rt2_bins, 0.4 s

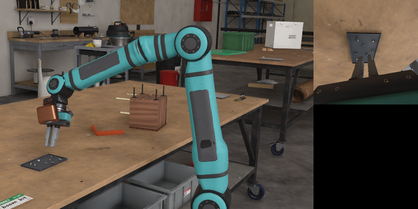R 615 273 67, -14 40 -91, -94 -33 0, 12. Base. Camera -501 1337 555, 51 -83 -21, -85 -53 3

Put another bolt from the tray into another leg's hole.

0 128 127 119 159 138 127 227 128 128 128
